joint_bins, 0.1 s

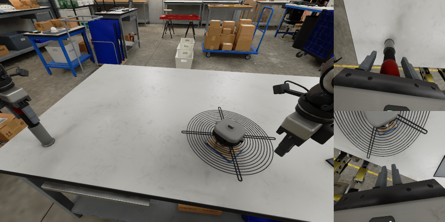R joints 70 73 -63 124 -90 99 20, 349 -302 941, 0 -1 -100, 50 -87 1, 14. L joints 86 59 -86 57 -92 89 -21, 507 501 907, 1 0 -100, -31 -95 0, 70. Torso joints 374. Base. Head 0 40. Camera 125 0 1257, 77 0 -64, 0 -100 0

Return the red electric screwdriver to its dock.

128 128 128 128 128 128 128 32 128 128 128 128 128 128 128 161 128 128 128 128 128 128
